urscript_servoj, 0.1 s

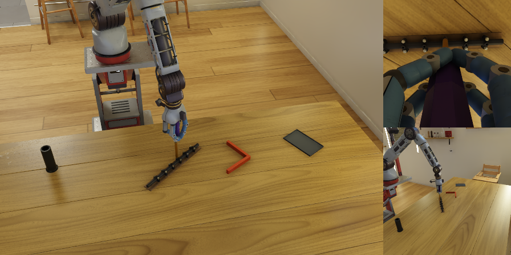R joints -20 46 107 6 27 -113, 711 198 150, -1 5 -100, -61 79 5, 0, tips 21 -1 143, 18 9 146, -18 5 144, -18 -6 145. Torso joints 531. Base. Camera 1806 4 1125, -74 17 -64, 22 98 1
servoj([-0.3529, 0.8002, 1.8678, 0.1021, 0.4787, -1.9681])
rq_move(255)
set_thumb([0.021, -0.001, 0.143])
set_index([0.018, 0.009, 0.146])
set_middle([-0.018, 0.005, 0.144])
set_ring([-0.018, -0.006, 0.145])
set_torso([0.531])
set_base([0.000, 0.000, 0.0000])

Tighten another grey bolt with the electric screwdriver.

servoj([-0.3532, 0.8067, 1.8685, 0.1051, 0.4716, -1.9706])
set_thumb([0.017, 0.018, 0.130])
set_index([0.019, -0.028, 0.121])
set_middle([-0.017, -0.022, 0.126])
set_ring([-0.017, 0.028, 0.121])
